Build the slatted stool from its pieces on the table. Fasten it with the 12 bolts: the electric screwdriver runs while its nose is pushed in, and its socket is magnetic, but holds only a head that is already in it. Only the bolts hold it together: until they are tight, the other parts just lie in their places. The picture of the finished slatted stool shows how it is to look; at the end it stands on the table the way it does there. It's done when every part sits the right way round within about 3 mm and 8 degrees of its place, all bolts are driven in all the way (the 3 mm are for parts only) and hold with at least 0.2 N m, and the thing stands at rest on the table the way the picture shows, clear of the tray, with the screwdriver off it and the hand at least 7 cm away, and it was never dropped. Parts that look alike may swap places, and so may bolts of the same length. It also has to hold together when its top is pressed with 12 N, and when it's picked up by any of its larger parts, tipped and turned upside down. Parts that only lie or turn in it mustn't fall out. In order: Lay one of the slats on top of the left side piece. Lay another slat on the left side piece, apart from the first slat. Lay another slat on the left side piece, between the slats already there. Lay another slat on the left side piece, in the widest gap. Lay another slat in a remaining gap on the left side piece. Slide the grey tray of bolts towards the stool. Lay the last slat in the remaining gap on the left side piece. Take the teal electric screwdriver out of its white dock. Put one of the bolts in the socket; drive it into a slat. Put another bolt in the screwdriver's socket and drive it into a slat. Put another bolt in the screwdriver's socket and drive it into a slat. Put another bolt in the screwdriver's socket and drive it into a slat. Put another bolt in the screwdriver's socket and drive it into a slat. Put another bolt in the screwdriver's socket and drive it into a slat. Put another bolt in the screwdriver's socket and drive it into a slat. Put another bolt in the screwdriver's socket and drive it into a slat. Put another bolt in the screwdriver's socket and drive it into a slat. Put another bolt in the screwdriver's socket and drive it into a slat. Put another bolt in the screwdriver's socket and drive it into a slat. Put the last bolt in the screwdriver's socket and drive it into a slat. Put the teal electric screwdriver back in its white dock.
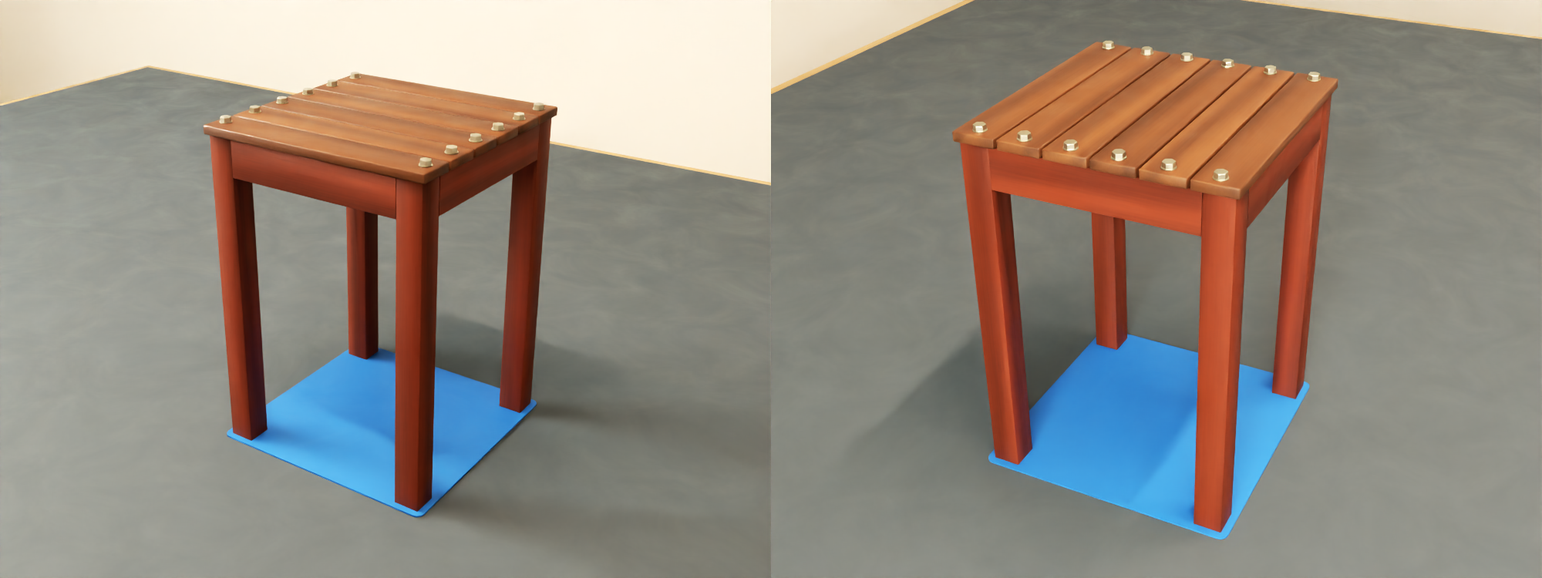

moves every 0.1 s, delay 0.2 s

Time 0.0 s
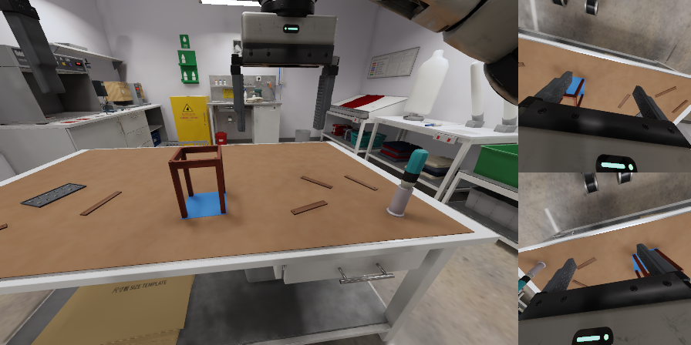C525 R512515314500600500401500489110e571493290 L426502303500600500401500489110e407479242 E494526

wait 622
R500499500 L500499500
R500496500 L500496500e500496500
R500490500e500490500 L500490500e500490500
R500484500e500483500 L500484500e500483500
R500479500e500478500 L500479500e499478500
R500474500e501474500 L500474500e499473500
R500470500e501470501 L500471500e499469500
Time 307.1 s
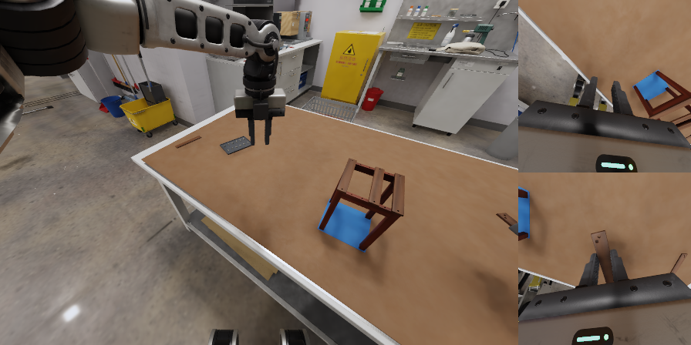C544 R643588298501600500600499509022e631531227 L501568349501600499600499507027e449500301 E500544

hold
hold
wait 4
R500500499 L501500500 B500500498
R502500496500501500500 L504500500500501500500 B500500489
R507500488500502500500 L511500499500503500500 B500500476
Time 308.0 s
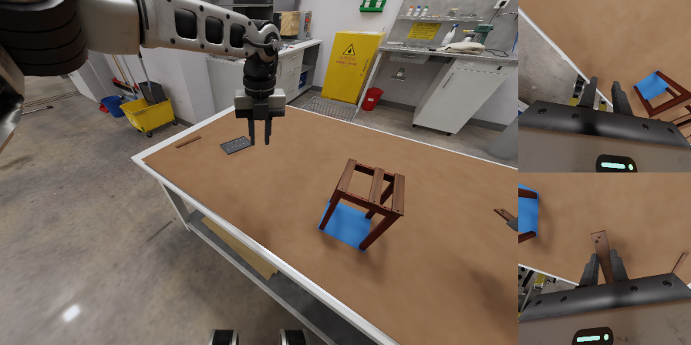C544 R641586298500600500600500509022e631531227 L501568349501600499600499507027e449500301 E500544

R512500479500504500500 L519500499500504500500 B500500463
R514500473501505500500 L524500498500505500500 B500500452
R513500472500505500500 L525500498500505500500 B500500442
R511500474500505500500 L522500498500505500500 B500500433
R509501478500505500500 L519500498500505500500 B500500428
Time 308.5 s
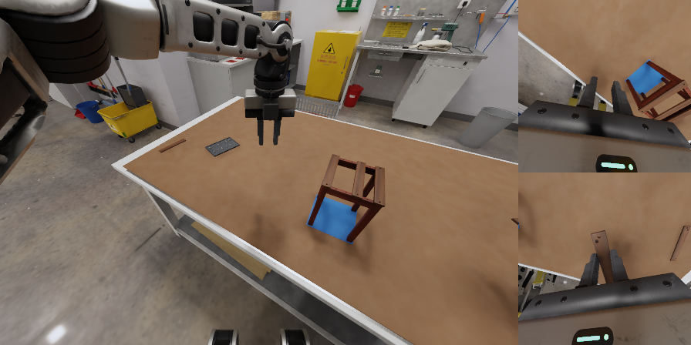C544 R649585279500600500600500498022e628529210 L515566346501600499600499495027e460502301 E500544

R507500483500504500500 L515500498500504500500 B500500425
R505500488 L511500499 B500500424
R503500493500501500500 L506500500501501500500 B500500425
R500500499 L501500500 B500500429
R497500505500499500500 L495500501500499500500 B500500436
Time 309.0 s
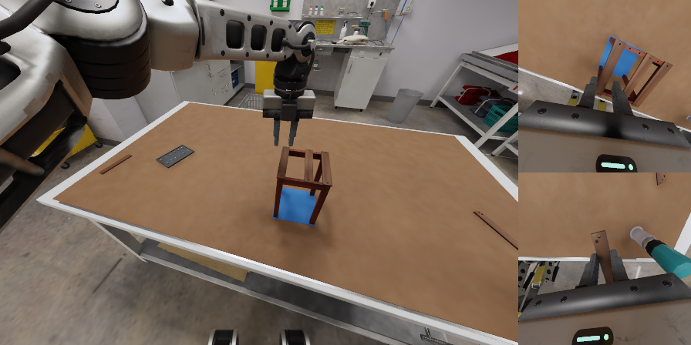C544 R651588266500600500599500489022e623530196 L524569344500600499599499486027e470507302 E500544

R495500511499498500500e503504509 L490500502500498500500 B500500444
R493500517499497500500 L485500502500497500500 B500500454
R491499522500496500500 L482500502500496499500 B500500466
R489499525500495500500 L478500502500495499500 B500500480
R487500528500494500500 L474500502500494500500 B500500492
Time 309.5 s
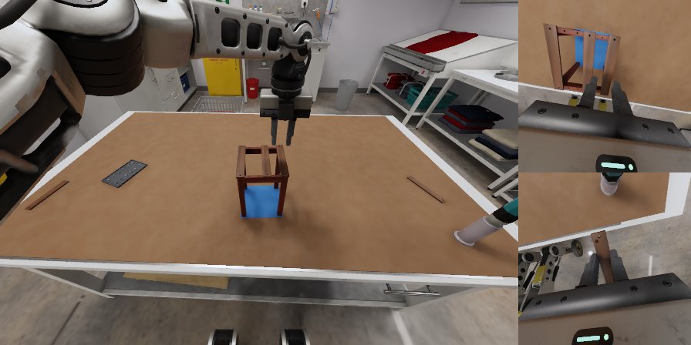C544 R645584273500600500600500495022e624528204 L514565342501600499600499493027e458501297 E500544

R486500528500494500500 L475500502500494500500
R489500522500496499500 L481500501500496500500
R494500512500498499500 L489500500500498500500
R497500505 L495499499
L498500499500499500500
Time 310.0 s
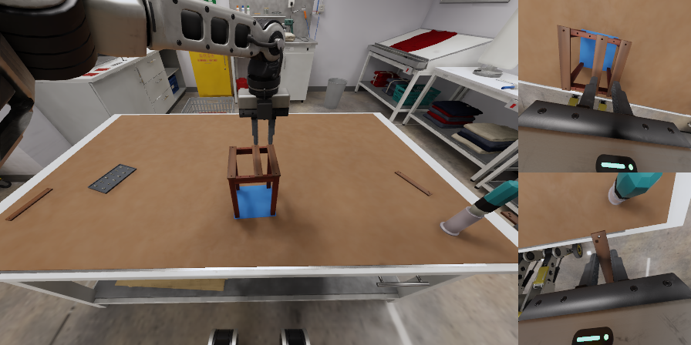C544 R642587297501600500600499509022e631531226 L502568349501600500600499506027e450501301 E500544

hold
hold
hold
hold
L500500500
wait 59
R497499501501499501500 L500500500499499499500
R492498502502498502500 L499500499498498498500
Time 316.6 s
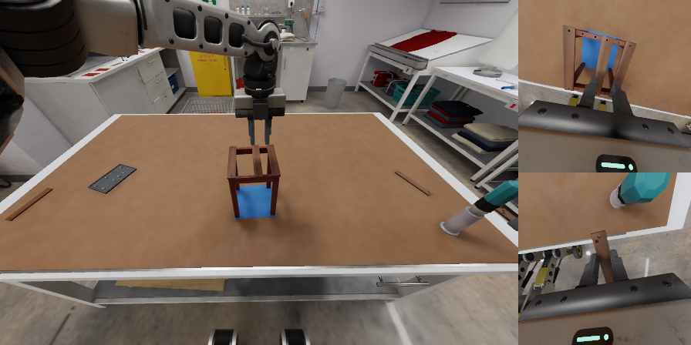C544 R642587298501600500600499508022e631531226 L502568349501600500600499507027e449501301 E500544

R484495504504496504500 L498499497496496496505
R474492507506494506500 L498497494494494494500
R465490509508492509500 L497496492492492491500
R457488511509491511500 L496495491491490489500
R453486512510490512500 L496494491490490489500
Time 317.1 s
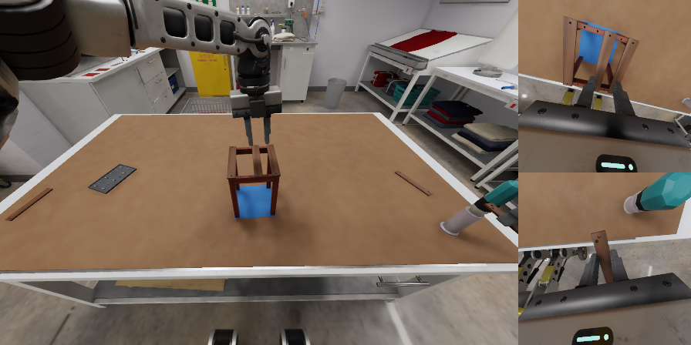C544 R631584300491599508598508518022e631531224 L501567346511599491598491516032e444502301 E500544

R452486512510489512500 L496494491489490489500
R453486512511489512500 L497494491489489488500
R453485512511489512500 L497494492489489488505
R452485511511489512500 L496494492489489489503
R452486511510489512500e501505505 L496494491489490489500
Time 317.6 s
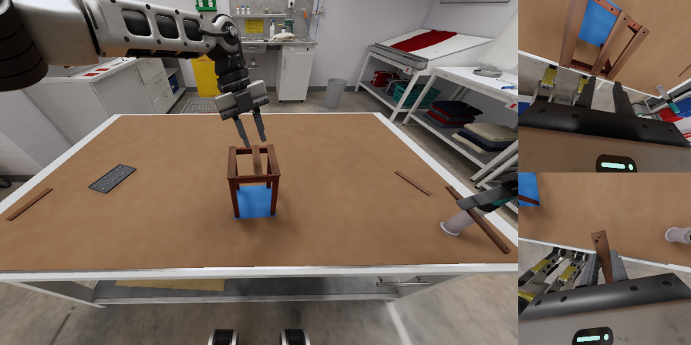C544 R606576307467592523589522539022e631531223 L499563342535591477589476538036e432505301 E500544

R451486510510489512500 L496493491489489488500
R450485511511489512500 L496493492489489488500
R450484510511489512500 L496492493489489489504
R452485509510490512500 L497493493489490489500e478507495
R453485509510490512500e501500515 L497493493489490488500
